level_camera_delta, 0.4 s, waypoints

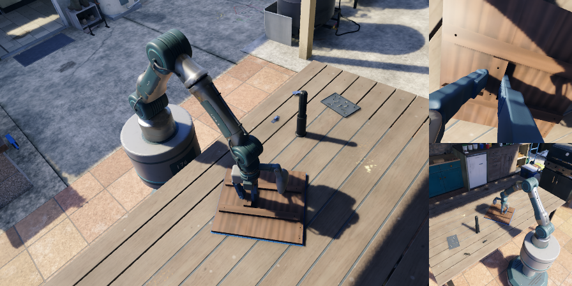R -10 975 645, 0 100 0, 97 0 -23, 24. Base. Camera 1770, -11 72 69, 99 15 0

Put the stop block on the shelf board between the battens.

R500507501499499500476 B500500500
